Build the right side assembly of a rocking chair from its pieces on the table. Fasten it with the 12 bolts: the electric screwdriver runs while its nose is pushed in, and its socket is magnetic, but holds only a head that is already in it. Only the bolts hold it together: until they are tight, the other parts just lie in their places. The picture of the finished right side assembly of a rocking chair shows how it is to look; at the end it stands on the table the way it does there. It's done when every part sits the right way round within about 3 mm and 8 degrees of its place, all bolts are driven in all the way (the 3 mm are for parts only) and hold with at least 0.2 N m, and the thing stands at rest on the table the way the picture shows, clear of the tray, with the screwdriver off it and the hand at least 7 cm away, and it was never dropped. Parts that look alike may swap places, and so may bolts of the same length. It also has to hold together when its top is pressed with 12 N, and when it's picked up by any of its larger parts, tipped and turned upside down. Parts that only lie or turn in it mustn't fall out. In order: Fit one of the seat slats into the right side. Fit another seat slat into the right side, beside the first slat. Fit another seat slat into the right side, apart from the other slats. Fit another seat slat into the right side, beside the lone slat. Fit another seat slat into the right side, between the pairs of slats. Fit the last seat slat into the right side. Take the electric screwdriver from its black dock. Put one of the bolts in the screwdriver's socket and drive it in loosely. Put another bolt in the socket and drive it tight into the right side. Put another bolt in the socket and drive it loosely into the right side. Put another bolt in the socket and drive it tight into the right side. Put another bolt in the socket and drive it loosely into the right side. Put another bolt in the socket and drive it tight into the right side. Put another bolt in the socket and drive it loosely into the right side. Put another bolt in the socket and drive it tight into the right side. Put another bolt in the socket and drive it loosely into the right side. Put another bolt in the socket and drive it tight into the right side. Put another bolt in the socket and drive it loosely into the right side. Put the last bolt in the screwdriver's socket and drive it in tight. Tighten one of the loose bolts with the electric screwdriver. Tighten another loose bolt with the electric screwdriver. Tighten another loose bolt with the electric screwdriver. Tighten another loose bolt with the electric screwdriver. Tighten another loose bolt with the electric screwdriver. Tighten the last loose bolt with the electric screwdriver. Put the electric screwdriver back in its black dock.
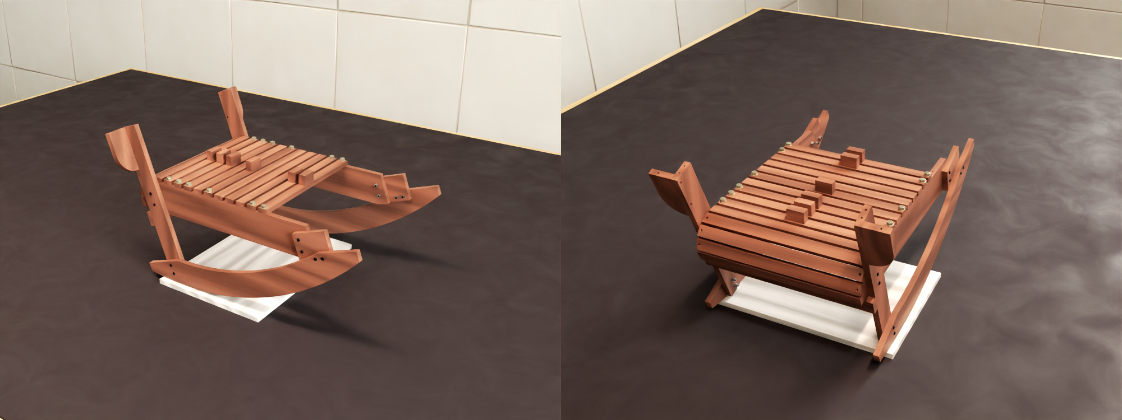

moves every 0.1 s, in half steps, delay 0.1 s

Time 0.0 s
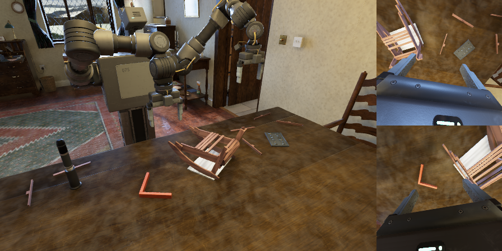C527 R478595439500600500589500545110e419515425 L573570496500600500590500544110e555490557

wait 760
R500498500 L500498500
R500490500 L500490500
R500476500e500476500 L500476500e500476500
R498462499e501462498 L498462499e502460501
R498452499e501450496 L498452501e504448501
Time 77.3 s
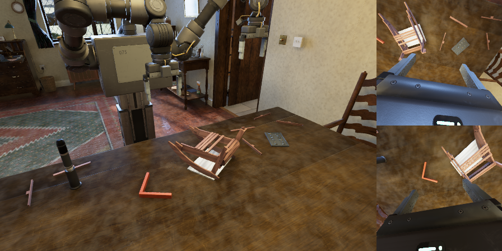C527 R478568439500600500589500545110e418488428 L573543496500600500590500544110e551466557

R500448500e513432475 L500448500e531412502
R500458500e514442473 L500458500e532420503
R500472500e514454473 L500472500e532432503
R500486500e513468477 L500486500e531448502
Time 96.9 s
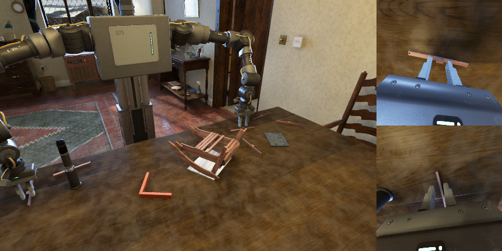C527 R339656402500600500413500451022e313536426 L585656543500600500597500525034e581536579

L501516498
L501516498
L502514501
L502508501
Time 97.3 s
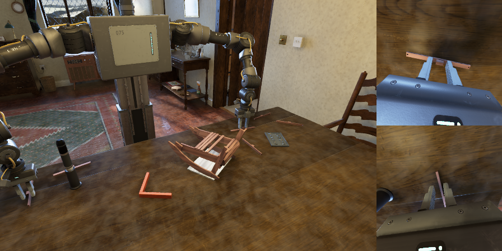C527 R339656402500600500413500451022e313536426 L586659542499600501597501525034e582538577

L500504500
L500502500500502500466
hold
L500500500500500500500
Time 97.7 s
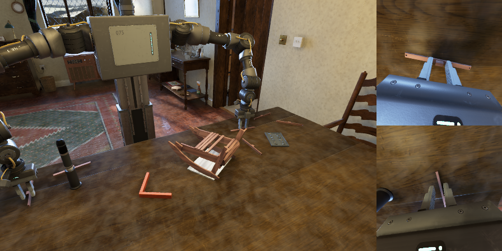C527 R339656402500600500413500451022e313536426 L586660542499600500597501524024e582539576

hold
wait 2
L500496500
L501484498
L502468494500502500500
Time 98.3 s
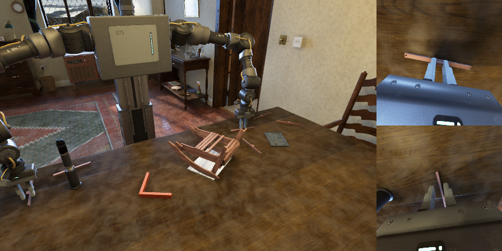C527 R339656402500600500413500451022e313536426 L586659542499600500597501525017e581538577

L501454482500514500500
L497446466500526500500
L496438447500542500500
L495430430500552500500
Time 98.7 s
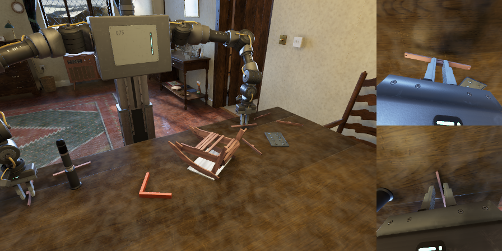C527 R339656403500600500413500451022e313536426 L586650537499600500599501512017e582534578

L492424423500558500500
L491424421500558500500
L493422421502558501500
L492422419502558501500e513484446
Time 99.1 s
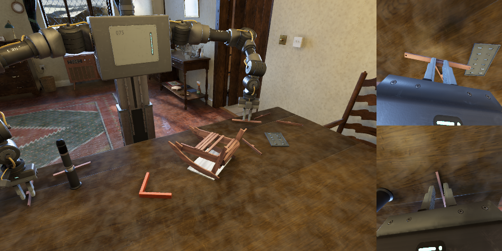C527 R339656402500600500413500451022e313536426 L584634522500600500596500471018e583532574

L489426420500560500500
L485432419500560500500
L478440421500558500500
L473448420500558500500e505476423
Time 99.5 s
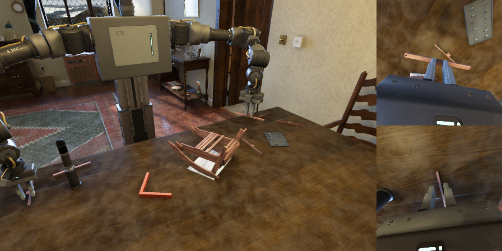C527 R339656402500600500413500451022e312536426 L582619505500600500576500434017e585529563

Re499500502 L465456417500560500500e504460412
L457464415500560500500e498450404
Re497504503 L448474417500560500500e492454402
L440480417500558500500
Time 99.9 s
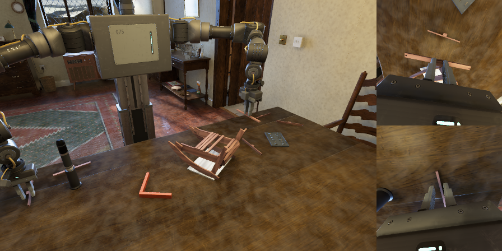C527 R339656403500600501413500451022e313536426 L574610488500600500541500409017e586522546

L433490421500556500500e479480403
L429490420500554500500e474472401
Re500498500 L424498423500550500500
L424500423500544500500
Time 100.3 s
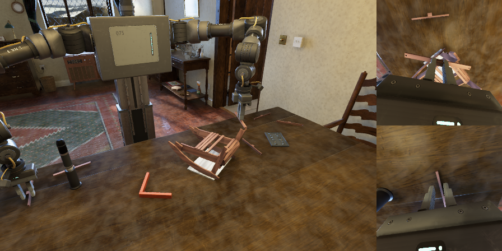C527 R339656403500600500413500451022e312537426 L562608474500600500507500400017e582515525

L425504421499546502500
L430510422500550500500
L440512431498556499500
L457518446498554499500
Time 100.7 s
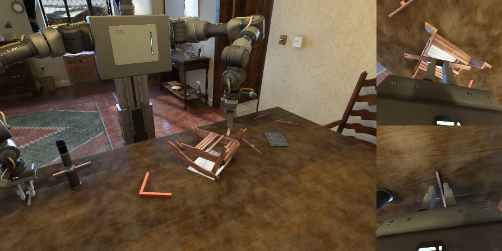C527 R339656402500600501413500451022e312536426 L547609458500600501473501404017e573514505

L476532466498540499500
L490546483500524500500
L500558494
L503560497
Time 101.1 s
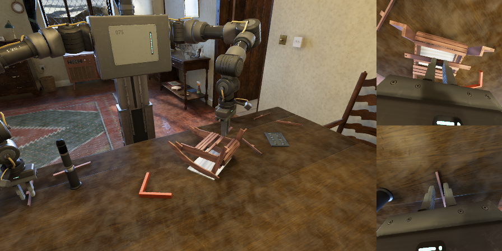C527 R339656402500600500413500451022e312536426 L540615449501600500446501416017e567518496

L502548499498500499500
L502532501
L500516500
hold
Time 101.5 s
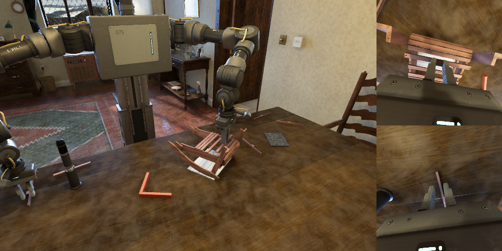C527 R339656402500600500413500451022e312536426 L541626449501600500445501417017e566525495

hold
hold
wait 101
R499504498498500499500 L500502500500502500500
R497510495 L500506500
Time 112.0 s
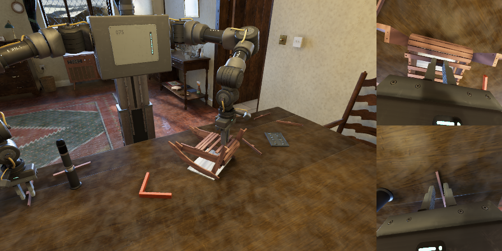C527 R339656402500600500413500451022e312536426 L541626449501600500445500417017e566526494

R497516495 L500510500
R501518498 L500512500
R499514502 L500512500
R499508502 L500510500
